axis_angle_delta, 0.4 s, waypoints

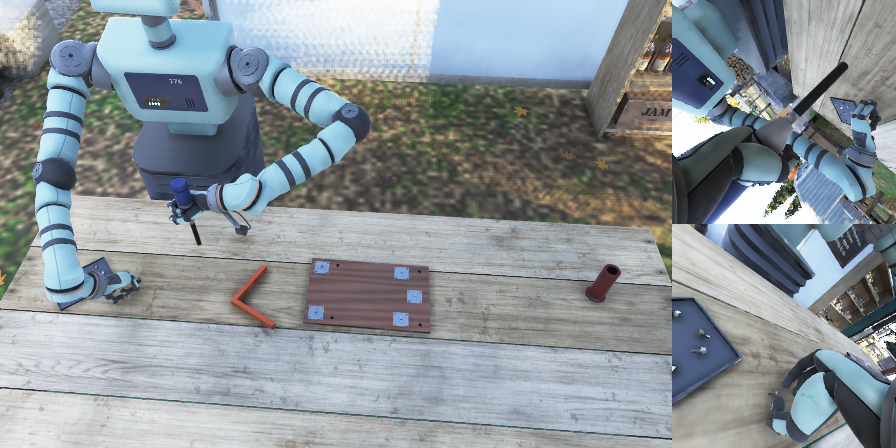R 542 -61 770, 0 0 -100, -72 69 0, 7, tips 15 26 90, 15 54 91, 5 37 62. L 487 87 1021, 62 -76 -16, 78 60 16, 0, tips 31 -53 87, 17 -30 63, 4 -28 61. Base. Camera 1201 517 1905, -63 -5 -77, -7 100 0

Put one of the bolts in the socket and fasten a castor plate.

right position: -0.2 -0.2 -1.3; rotation: -0.07 0.06 1.00 0.6; gripper: 0.7; thumb: 0.0 0.0 0.0; index: 0.0 0.0 0.0; middle: 0.0 0.0 0.0
left position: 0.0 0.0 0.0; rotation: 0.75 0.66 0.07 0.3; thumb: -0.3 -1.0 -0.6; index: 0.1 -0.7 -2.0; middle: 0.0 -0.9 -1.5
